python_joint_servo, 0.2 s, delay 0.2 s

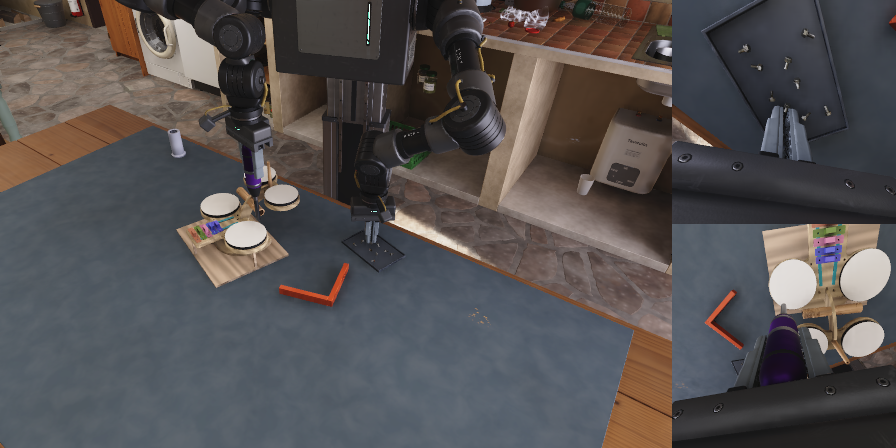R joints 106 13 -111 106 -69 11 35, 487 -101 268, 0 0 -100, -55 -84 0, 35. L joints 73 18 -122 111 -60 -29 18, 351 153 15, 0 0 -100, 30 -95 0, 5. Torso joints 809. Camera 1305 314 823, -76 -20 -62, -26 96 0
right.servo_j([1.856, 0.230, -1.942, 1.848, -1.207, 0.187, 0.611])
right.gripper.move(0.035)
left.servo_j([1.266, 0.322, -2.128, 1.944, -1.048, -0.500, 0.309])
left.gripper.move(0.005)
torso.move(0.809)

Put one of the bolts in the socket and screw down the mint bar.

right.servo_j([1.858, 0.230, -1.941, 1.850, -1.208, 0.189, 0.612])
right.gripper.move(0.025)
left.gripper.move(0.003)
